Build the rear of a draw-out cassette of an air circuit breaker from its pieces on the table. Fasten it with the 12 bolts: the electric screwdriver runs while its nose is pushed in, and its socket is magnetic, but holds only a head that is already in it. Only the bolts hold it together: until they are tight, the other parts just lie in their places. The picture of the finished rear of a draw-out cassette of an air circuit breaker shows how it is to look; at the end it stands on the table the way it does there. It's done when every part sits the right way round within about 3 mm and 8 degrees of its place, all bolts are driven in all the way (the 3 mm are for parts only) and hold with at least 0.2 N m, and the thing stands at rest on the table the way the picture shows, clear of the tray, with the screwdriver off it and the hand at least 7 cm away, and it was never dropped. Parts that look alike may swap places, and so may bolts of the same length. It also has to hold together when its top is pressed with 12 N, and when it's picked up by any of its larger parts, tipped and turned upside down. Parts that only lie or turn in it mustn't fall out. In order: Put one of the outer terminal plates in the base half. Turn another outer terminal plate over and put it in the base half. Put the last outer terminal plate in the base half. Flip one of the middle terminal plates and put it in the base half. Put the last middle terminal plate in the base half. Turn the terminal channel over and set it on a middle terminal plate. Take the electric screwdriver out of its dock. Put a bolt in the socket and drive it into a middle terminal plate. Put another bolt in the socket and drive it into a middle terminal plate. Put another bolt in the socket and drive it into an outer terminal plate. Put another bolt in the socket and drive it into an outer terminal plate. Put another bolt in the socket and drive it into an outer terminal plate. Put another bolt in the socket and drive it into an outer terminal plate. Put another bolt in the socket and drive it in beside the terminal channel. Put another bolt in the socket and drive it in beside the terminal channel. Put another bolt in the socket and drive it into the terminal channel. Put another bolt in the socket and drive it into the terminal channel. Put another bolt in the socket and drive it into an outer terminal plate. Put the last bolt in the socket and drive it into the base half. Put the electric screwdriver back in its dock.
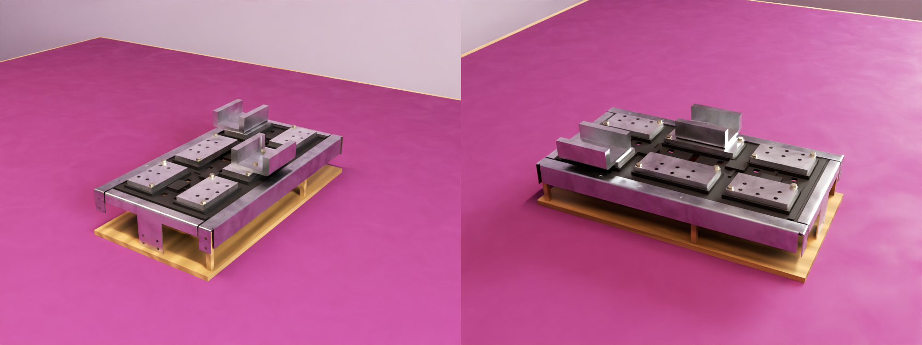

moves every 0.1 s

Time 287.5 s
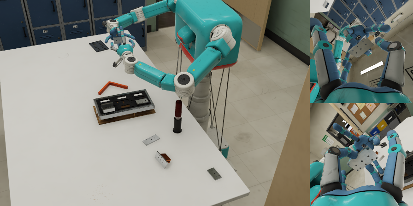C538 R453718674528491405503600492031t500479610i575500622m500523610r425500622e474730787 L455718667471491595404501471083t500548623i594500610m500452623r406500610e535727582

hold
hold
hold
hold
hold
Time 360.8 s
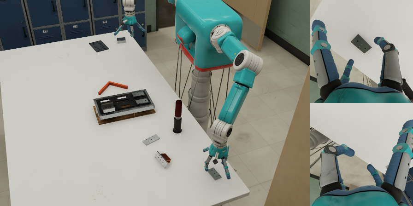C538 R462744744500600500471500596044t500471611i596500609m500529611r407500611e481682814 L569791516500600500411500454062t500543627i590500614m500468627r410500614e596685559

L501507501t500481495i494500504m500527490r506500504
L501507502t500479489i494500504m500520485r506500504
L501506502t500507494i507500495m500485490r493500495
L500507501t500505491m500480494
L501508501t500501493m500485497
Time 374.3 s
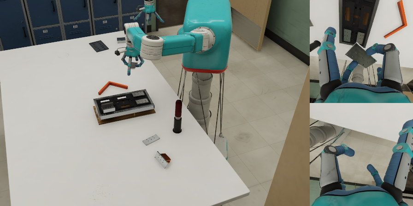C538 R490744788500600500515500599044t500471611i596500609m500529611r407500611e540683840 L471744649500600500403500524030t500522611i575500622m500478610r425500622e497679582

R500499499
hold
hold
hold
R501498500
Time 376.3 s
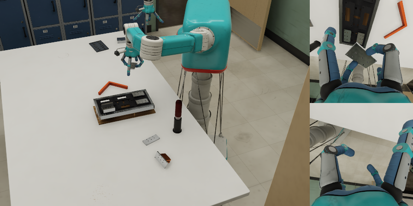C538 R490744788500600500514500599044t500471611i596500609m500529611r407500611e540683840 L471744648500600500403500523030t500522611i575500622m500478610r425500622e496679582

hold
hold
hold
hold
hold
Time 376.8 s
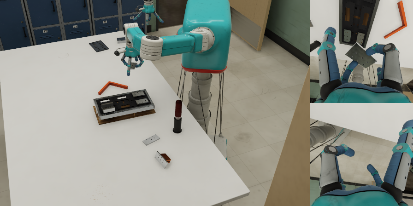C538 R490744788500600500514500599044t500471611i596500609m500529611r407500611e540683840 L471744648500600500403500523030t500522611i575500622m500478610r425500622e496679582

hold
hold
hold
hold
L500498500
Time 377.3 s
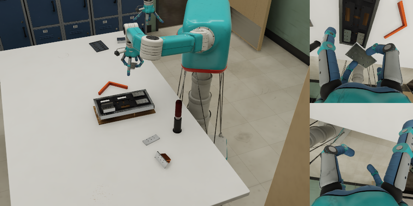C538 R490744788500600500514500599044t500471611i596500609m500529611r407500611e540683840 L471744648500600500403500523030t500522611i575500622m500478610r425500622e496679582

L498499500500496500500
L496501499500492499500
L492504497500486499500
L488506495501480499500
L485509493501474498500
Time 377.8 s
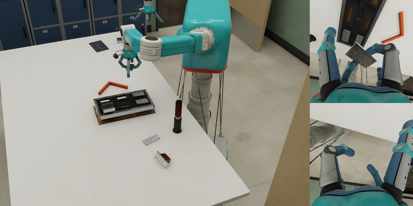C538 R490744788500600500514500599044t500471611i596500609m500529611r407500611e540683840 L467747647501600500400501503030t500522611i575500622m500478610r425500622e496681582

L482511492500470497500
L481511492499468497500
L481511492499468498500
L481511492499469498500
L481511492499469497500e494505506
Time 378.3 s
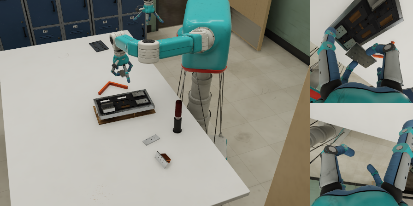C538 R490744788500600500514500599044t500471611i596500609m500529611r407500611e540683840 L456754643506600502416506447030t500522611i575500622m500478610r425500622e493685584

L481512493499469497500
L480512494498469497500
L480512492498469497500
L480512492498469497500
L480511492497468496500
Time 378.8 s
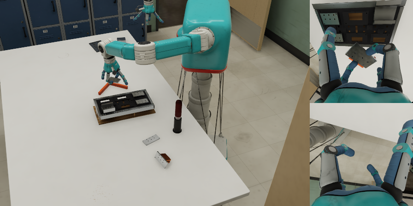C538 R490744788500600500514500599044t500471611i596500609m500529611r407500611e540683840 L445762639511599504461508408030t500522611i575500622m500478610r425500622e489689588

L481511493497469496500
L482511493497469496500
L483511492496470497500
L484514493496474497500
L487519495497478497500
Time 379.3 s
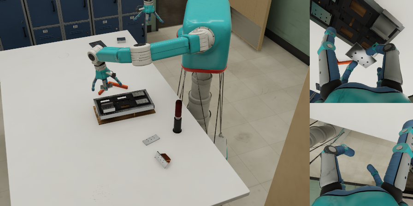C538 R490744788500600500514500599044t500471611i596500609m500529611r407500611e540683840 L435770635516598505517503401030t500522611i575500622m500478610r425500622e484695595

L492523496498485498500
L496523497499491500500
L499518500
L500511501500499500500
L500504501
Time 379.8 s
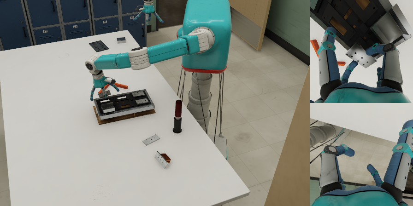C538 R490744788500600500514500599044t500471611i596500609m500529611r407500611e540683840 L432781634518598506532500405030t500522611i575500622m500478610r425500622e483702599

hold
L501498500
hold
hold
hold
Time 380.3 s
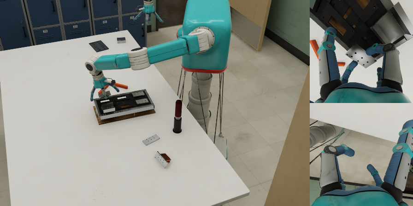C538 R490744788500600500514500599044t500471611i596500609m500529611r407500611e540683840 L432782635518598506532500405030t500522611i575500622m500478610r425500622e482703599

hold
hold
hold
hold
hold
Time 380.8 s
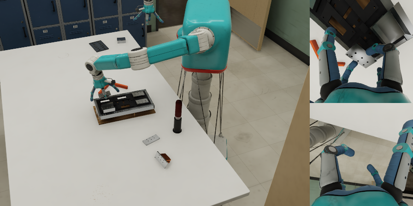C538 R490744788500600500514500599044t500471611i596500609m500529611r407500611e540683840 L432782635518598506532500405030t500522611i575500622m500478610r425500622e482703599

hold
hold
hold
hold
hold
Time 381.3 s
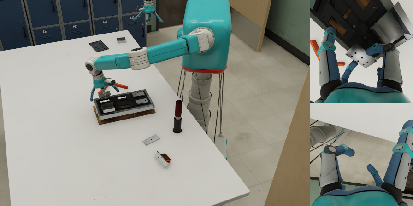C538 R490744788500600500514500599044t500471611i596500609m500529611r407500611e540683840 L432782634518598506532500405030t500522611i575500622m500478610r425500622e482703599

hold
hold
hold
hold
hold
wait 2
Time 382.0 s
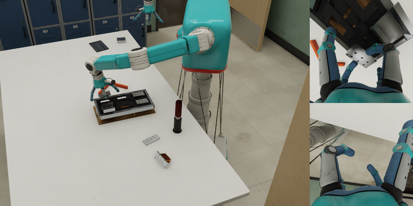C538 R490744788500600500514500599044t500471611i596500609m500529611r407500611e540683840 L432782634518598506532500405030t500522611i575500622m500478610r425500622e482703599

Lt500486490
hold
hold
hold
hold
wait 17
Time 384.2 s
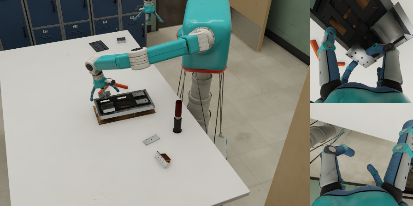C538 R490744788500600500514500599044t500471611i596500609m500529611r407500611e540683840 L432782634518598506532500405030t500522611i575500622m500478610r425500622e482703599

hold
hold
hold
hold
hold
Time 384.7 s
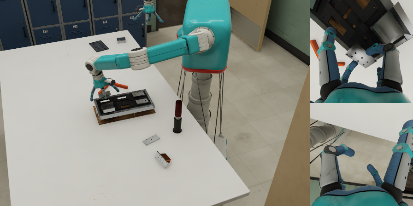C538 R490744788500600500514500599044t500471611i596500609m500529611r407500611e540683840 L432782634518598506532500405030t500522611i575500622m500478610r425500622e482703599

hold
hold
hold
hold
hold
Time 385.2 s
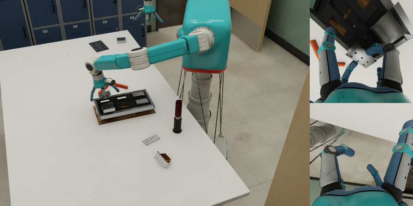C538 R490744788500600500514500599044t500471611i596500609m500529611r407500611e540683840 L432782634518598506532500405030t500522611i575500622m500478610r425500622e482703599

hold
hold
hold
hold
hold
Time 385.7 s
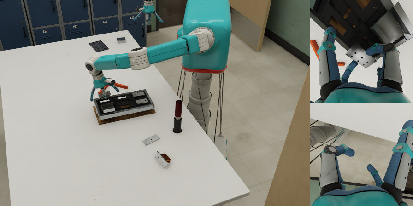C538 R490744788500600500514500599044t500471611i596500609m500529611r407500611e540683840 L432782634518598506532500405030t500522611i575500622m500478610r425500622e482703599

hold
hold
hold
hold
hold
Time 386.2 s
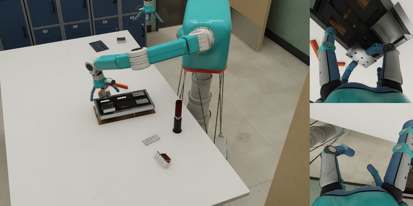C538 R490744788500600500514500599044t500471611i596500609m500529611r407500611e540683840 L432782634518598506532500405030t500522611i575500622m500478610r425500622e482703599

hold
hold
hold
hold
hold
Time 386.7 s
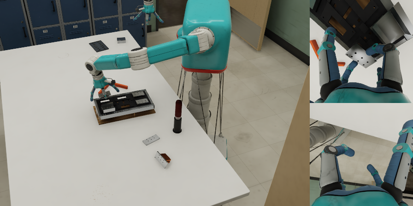C538 R490744788500600500514500599044t500471611i596500609m500529611r407500611e540683840 L432782635518598506532500405030t500522611i575500622m500478610r425500622e482703599

hold
hold
hold
hold
hold
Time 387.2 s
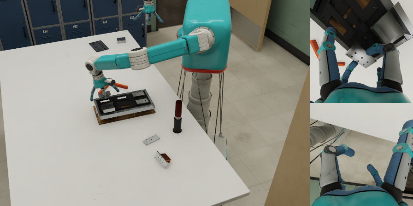C538 R490744788500600500514500599044t500471611i596500609m500529611r407500611e540683840 L432782635518598506532500405030t500522611i575500622m500478610r425500622e482703599

hold
hold
hold
hold
hold
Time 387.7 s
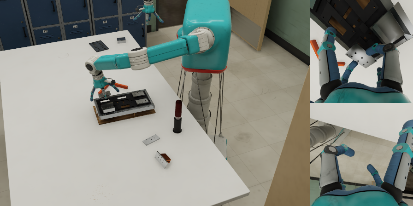C538 R490744788500600500514500599044t500471611i596500609m500529611r407500611e540683840 L432782635518598506532500405030t500522611i575500622m500478610r425500622e482703599

hold
hold
hold
hold
L501499500
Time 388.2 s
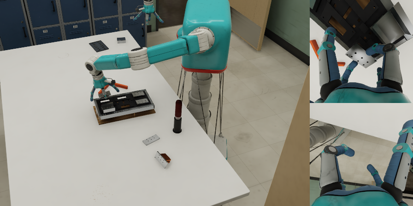C538 R490744788500600500514500599044t500471611i596500609m500529611r407500611e540683840 L432782635518598506532500405030t500522611i575500622m500478610r425500622e482703599

L500500500499500500500
L501503501
L501506502499500499500
L501509501498500499500
L501510501
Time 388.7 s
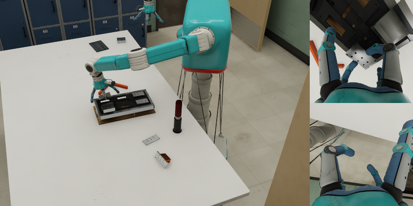C538 R490744788500600500514500599044t500471611i596500609m500529611r407500611e540683840 L432785635519598504532498405030t500522611i575500622m500478610r425500622e482705602

L501509500
L501508500
L501506500
L501505500
L501503499
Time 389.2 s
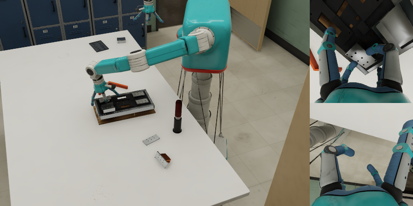C538 R490744788500600500514500599044t500471611i596500609m500529611r407500611e540683840 L432790635519598504532498405030t500522611i575500622m500478610r425500622e481708603

L501501499
L501500500
hold
L501499500
hold
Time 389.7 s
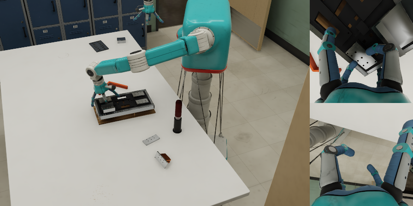C538 R490744788500600500514500599044t500471611i596500609m500529611r407500611e540683840 L432791635519598504532498405030t500522611i575500622m500478610r425500622e481709603

hold
hold
hold
hold
hold
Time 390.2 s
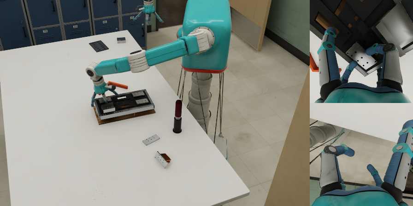C538 R490744788500600500514500599044t500471611i596500609m500529611r407500611e540683840 L432791635519598504532498405030t500522611i575500622m500478610r425500622e481709603

hold
L501499500
hold
L501499500
L501500500
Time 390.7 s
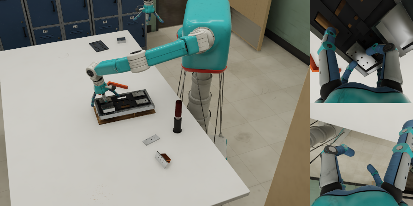C538 R490744788500600500514500599044t500471611i596500609m500529611r407500611e540683840 L432792635519598504532498405030t500522611i575500622m500478610r425500622e481709603

hold
hold
hold
hold
hold
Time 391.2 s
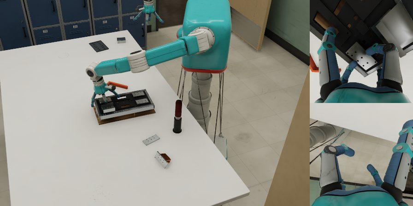C538 R490744788500600500514500599044t500471611i596500609m500529611r407500611e540683840 L432792635519598504532498405030t500522611i575500622m500478610r425500622e481709603

Lt500485490
hold
hold
hold
hold
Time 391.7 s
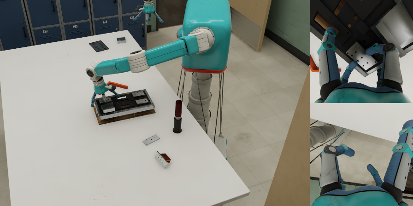C538 R490744788500600500514500599044t500471611i596500609m500529611r407500611e540683840 L432792635519598504532498405030t500522611i575500622m500478610r425500622e481709604

hold
hold
hold
hold
hold
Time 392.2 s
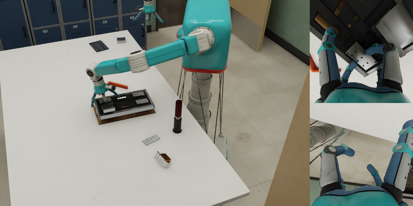C538 R490744788500600500514500599044t500471611i596500609m500529611r407500611e540683840 L432792635519598504532498405030t500522611i575500622m500478610r425500622e481709604

hold
hold
hold
hold
hold
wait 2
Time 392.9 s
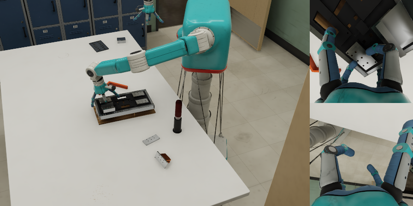C538 R490744788500600500514500599044t500471611i596500609m500529611r407500611e540683840 L432792635519598504532498405030t500522611i575500622m500478610r425500622e481709604

hold
hold
hold
hold
hold
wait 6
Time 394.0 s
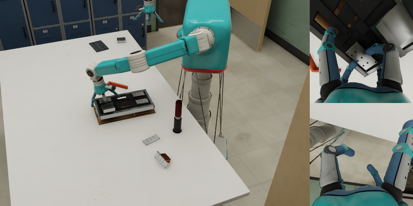C538 R490744788500600500514500599044t500471611i596500609m500529611r407500611e540683840 L432792635519598504532498405030t500522611i575500622m500478610r425500622e481709604

hold
hold
hold
hold
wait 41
L500499500
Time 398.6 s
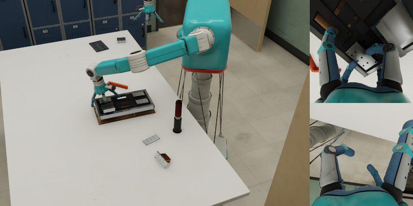C538 R490744788500600500514500599044t500471611i596500609m500529611r407500611e540683840 L432792635519598504532498405030t500522611i575500622m500478610r425500622e481709604

hold
hold
hold
L501499500
hold
hold
hold
hold
hold
Lm500522485
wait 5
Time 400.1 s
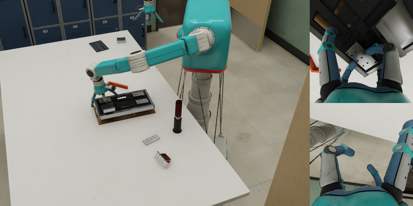C538 R490744788500600500514500599044t500471611i596500609m500529611r407500611e540683840 L432792635519598504532497405030t500522611i575500622m500478611r425500622e481709604

hold
hold
hold
hold
hold
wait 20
